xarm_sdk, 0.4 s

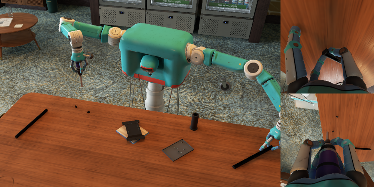R 359 -347 264, -1 0 -100, 78 -62 -1, 27, tips 0 -18 123, 20 0 122, 0 23 122, -20 0 122. L 257 784 32, 16 -13 -98, 59 81 -1, 10, tips 0 13 123, 83 0 118, 0 -10 123, -83 0 118. Base. Camera 1542 614 1156, -73 -35 -58, -43 90 1
right.set_servo_cartesian([358.5, -346.6, 264.0, -179.5, 0.1, 51.4])
right.set_gripper_position(184)
right.move_thumb(0.0, -18.1, 122.7)
right.move_index(20.4, 0.0, 122.1)
right.move_middle(0.0, 22.6, 122.4)
right.move_ring(-20.2, 0.0, 122.1)
left.set_servo_cartesian([256.6, 783.6, 31.7, -179.4, 12.1, 144.0])
left.set_gripper_position(65)
left.move_thumb(0.0, 12.7, 122.9)
left.move_index(83.3, 0.0, 117.9)
left.move_middle(0.0, -10.3, 122.7)
left.move_ring(-82.9, 0.0, 117.8)
base.move(0.0, 0.0, 0.0)

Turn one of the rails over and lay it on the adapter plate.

right.set_servo_cartesian([358.7, -346.5, 265.0, -179.5, 0.0, 51.4])
right.set_gripper_position(83)
right.move_thumb(-1.0, 8.9, 105.6)
right.move_index(-17.6, 2.0, 92.2)
right.move_middle(-2.0, -19.4, 87.4)
right.move_ring(19.8, 2.0, 88.1)
left.set_servo_cartesian([257.0, 783.9, 26.5, -179.6, 10.2, 143.4])
left.set_gripper_position(1)
left.move_thumb(0.0, 9.2, 121.3)
left.move_index(83.0, 0.0, 118.1)
left.move_middle(0.0, -4.4, 119.7)
left.move_ring(-82.6, 0.0, 117.9)
base.move(-0.2, 0.0, 0.0)
